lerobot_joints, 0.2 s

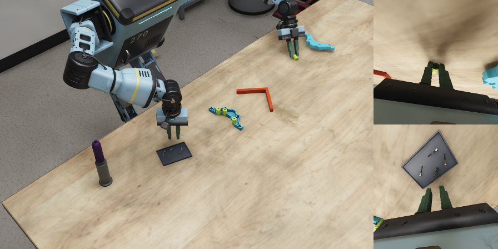R joints 136 40 -124 104 96 -65 -77, 509 -228 40, 0 0 -100, -71 -71 0, 20. L joints 96 88 -88 95 107 -36 -34, 502 518 16, 50 -27 -82, 48 88 0, 16. Torso joints 353. Base. Camera 1423 -960 1251, -54 47 -70, 68 73 -4
{"right_j1.pos": 135.8, "right_j2.pos": 40.5, "right_j3.pos": -123.6, "right_j4.pos": 103.8, "right_j5.pos": 96.0, "right_j6.pos": -64.6, "right_j7.pos": -76.5, "right_grip.pos": 18, "left_j1.pos": 95.9, "left_j2.pos": 88.0, "left_j3.pos": -88.0, "left_j4.pos": 95.0, "left_j5.pos": 107.3, "left_j6.pos": -35.7, "left_j7.pos": -34.1, "left_grip.pos": 15, "t1.pos": 352.8, "forward.pos": 0.0, "left.pos": 0.0, "turn_left.pos": 0.0}

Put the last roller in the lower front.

{"right_j1.pos": 135.8, "right_j2.pos": 40.5, "right_j3.pos": -123.6, "right_j4.pos": 103.8, "right_j5.pos": 96.0, "right_j6.pos": -64.6, "right_j7.pos": -76.5, "right_grip.pos": 18, "left_j1.pos": 96.0, "left_j2.pos": 88.1, "left_j3.pos": -87.9, "left_j4.pos": 95.1, "left_j5.pos": 107.2, "left_j6.pos": -35.9, "left_j7.pos": -34.0, "left_grip.pos": 0, "t1.pos": 352.8, "forward.pos": 0.0, "left.pos": 0.0, "turn_left.pos": 0.0}
